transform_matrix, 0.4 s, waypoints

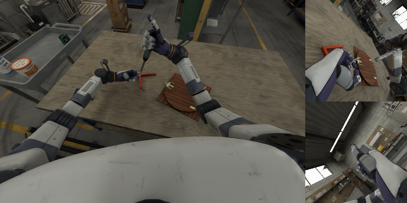R 521 -27 381, -64 68 35, 76 53 37, 0, tips 68 94 80, 22 37 67, 6 32 59, -11 29 57, -27 36 68. L 563 19 118, -58 -81 -10, -81 55 21, 0, tips 17 -38 106, 19 -57 108, 7 -43 74, -10 -40 66, -22 -39 59. Base. Camera 116 -9 606, 49 -6 -87, -13 -99 0
right matrix: -0.069 0.764 -0.641 0.521 -0.509 0.526 0.681 -0.027 0.858 0.373 0.353 0.381; gripper: 0.000; thumb: 0.068 0.094 0.080; index: 0.022 0.037 0.067; middle: 0.006 0.032 0.059; ring: -0.011 0.029 0.057; little: -0.027 0.036 0.068
left matrix: 0.115 -0.809 -0.577 0.563 -0.205 0.549 -0.810 0.019 0.972 0.211 -0.103 0.118; gripper: 0.000; thumb: 0.017 -0.038 0.106; index: 0.019 -0.057 0.108; middle: 0.007 -0.043 0.074; ring: -0.010 -0.040 0.066; little: -0.022 -0.039 0.059
base: 0.000 0.000 0.000

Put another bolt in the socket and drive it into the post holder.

right matrix: -0.099 0.841 -0.532 0.529 -0.497 0.422 0.759 -0.034 0.862 0.339 0.376 0.423; thumb: 0.064 0.096 0.080; index: 0.022 0.037 0.063; middle: 0.005 0.036 0.056; ring: -0.012 0.031 0.053; little: -0.027 0.037 0.065
left matrix: 0.114 -0.809 -0.577 0.563 -0.205 0.549 -0.810 0.019 0.972 0.211 -0.104 0.119; index: 0.018 -0.056 0.107; middle: 0.006 -0.043 0.074
